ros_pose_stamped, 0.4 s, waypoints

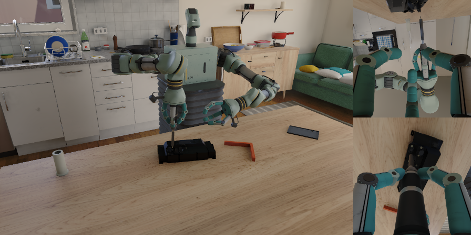R 528 -339 191, -5 -2 -100, -87 49 3, 23, tips 0 -21 145, 17 9 145, -17 8 145. L 508 -165 167, -9 -96 -28, 92 3 -39, 41, tips 0 29 147, 24 -14 146, -24 -14 146. Base. Camera 1375 -708 625, -83 38 -41, 42 91 -1
right_pose: {position: {x: 0.5280, y: -0.3385, z: 0.1911}, orientation: {x: 0.506, y: -0.862, z: -0.003, w: 0.028}}
right_gripper: {position: 0.0234}
right_thumb: {thumb_x: 0.0000, thumb_y: -0.0212, thumb_z: 0.1454}
right_index: {index_x: 0.0169, index_y: 0.0086, index_z: 0.1451}
right_middle: {middle_x: -0.0171, middle_y: 0.0082, middle_z: 0.1450}
left_pose: {position: {x: 0.5075, y: -0.1646, z: 0.1673}, orientation: {x: 0.464, y: 0.650, z: -0.520, w: 0.304}}
left_gripper: {position: 0.0405}
left_thumb: {thumb_x: 0.0000, thumb_y: 0.0286, thumb_z: 0.1468}
left_index: {index_x: 0.0245, index_y: -0.0138, index_z: 0.1465}
left_middle: {middle_x: -0.0245, middle_y: -0.0137, middle_z: 0.1462}
base: {forward: 0.0000, left: 0.0000, turn_left: 0.000}

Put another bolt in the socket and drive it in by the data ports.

right_pose: {position: {x: 0.5285, y: -0.3395, z: 0.1843}, orientation: {x: 0.505, y: -0.862, z: 0.000, w: 0.029}}
right_gripper: {position: 0.0087}
right_thumb: {thumb_x: 0.0020, thumb_y: 0.0018, thumb_z: 0.1333}
right_index: {index_x: -0.0079, index_y: -0.0103, index_z: 0.1262}
right_middle: {middle_x: 0.0021, middle_y: -0.0057, middle_z: 0.1320}
left_pose: {position: {x: 0.5286, y: -0.2392, z: 0.1949}, orientation: {x: 0.526, y: 0.508, z: -0.521, w: 0.440}}
left_gripper: {position: 0.0539}
left_thumb: {thumb_x: 0.0000, thumb_y: 0.0346, thumb_z: 0.1468}
left_index: {index_x: 0.0305, index_y: -0.0178, index_z: 0.1465}
left_middle: {middle_x: -0.0305, middle_y: -0.0177, middle_z: 0.1462}
base: {forward: 0.0000, left: -0.0001, turn_left: 0.000}
